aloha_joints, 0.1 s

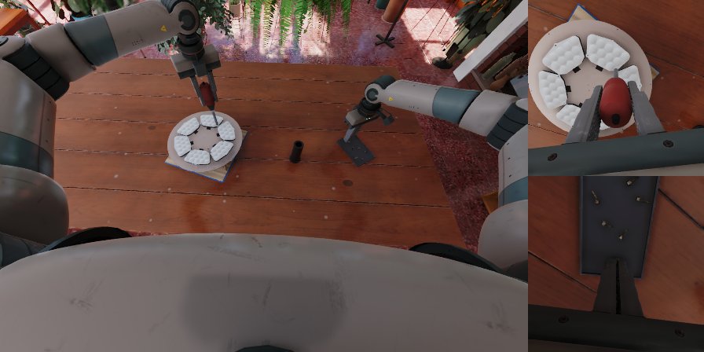R joints 72 44 -98 81 -100 67 -168, 648 -346 18, 0 0 -100, -45 89 0, 2. L joints 81 38 -84 92 -97 91 -97, 654 227 206, 0 0 -100, 49 -87 0, 36. Torso joints 761. Base. Camera 119 2 704, 43 2 -90, 5 -100 0
[1.420, 0.667, -1.465, 1.609, -1.689, 1.590, -1.694, 0.28, 1.264, 0.775, -1.718, 1.407, -1.747, 1.175, -2.927, 0.01, 0.761, 0.000, 0.000, 0.000]

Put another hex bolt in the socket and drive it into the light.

[1.404, 0.668, -1.471, 1.604, -1.698, 1.574, -1.700, 0.00, 1.264, 0.775, -1.689, 1.405, -1.697, 1.178, -2.884, 0.00, 0.767, 0.000, 0.000, 0.000]
